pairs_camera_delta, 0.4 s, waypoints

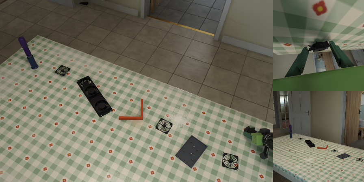R 600 219 1189, -4 -4 100, -100 5 -4, 68. Base. Camera 1084, 0 -63 -78

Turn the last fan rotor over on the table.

position x=+0 y=-7 z=-13 rotation rx=-22.2 ry=+1.3 rz=-0.6 grip=-9 | base forward=+0 left=+0 turn_left=+0.0
